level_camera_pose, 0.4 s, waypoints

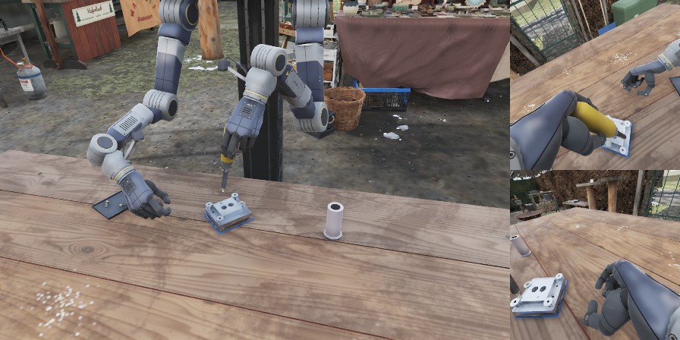R -249 591 754, 64 75 17, 25 0 -97, 11, tips 18 28 106, 18 66 108, 6 44 74, -10 40 66, -21 39 59. L -75 442 798, -23 95 19, 33 -11 94, 21, tips 17 -28 124, 23 -66 125, 7 -62 124, -10 -43 56, -21 -42 51. Base. Camera 662, -2 54 84, 100 4 0
R438648439564575517525500403011t500500500i500500500m500500500r500500500l500500500 L481611449477595519533489594021t500500500i500500500m500500500r500500500l500500500 B500500500

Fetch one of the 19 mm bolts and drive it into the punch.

Ri500499500m500500501l501500500 L474609447496600505564499577006t502483495i498513496m500506497r500501500
